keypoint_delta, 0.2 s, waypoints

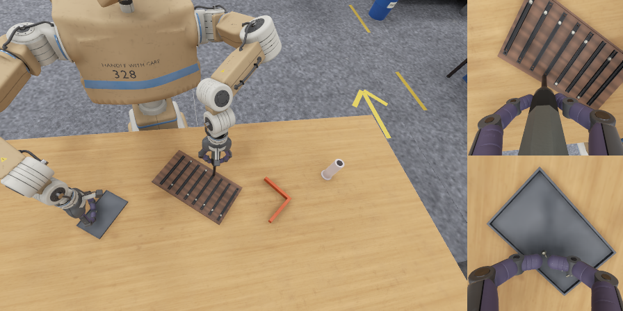R -383 864 232, 12 99 4, 30 0 -95, 5, tips 0 -11 130, 0 11 130. L 23 739 396, 0 100 0, -100 0 -7, 23, tips 0 19 145, 0 -21 146. Base. Camera 1637, 11 86 49, 99 -12 0

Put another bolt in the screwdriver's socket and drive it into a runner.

R500500500502501495499501504t500500500i500500500 L501515501514501503485501500t500478490i500535484 B500500500
